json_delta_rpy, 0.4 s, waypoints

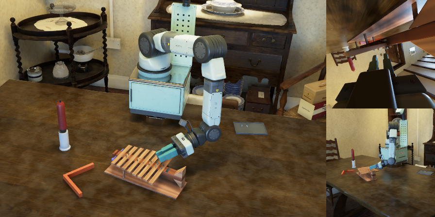R 436 100 94, 56 -77 -31, 82 57 6, 18. Camera 1684 339 1072, -84 -16 -51, -21 98 4

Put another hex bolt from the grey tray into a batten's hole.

{"arm": {"position": {"x": -56.7, "y": 38.4, "z": 26.0}, "rotation": {"roll": 17.4, "pitch": 12.1, "yaw": -0.8}, "grip": 0.28}}
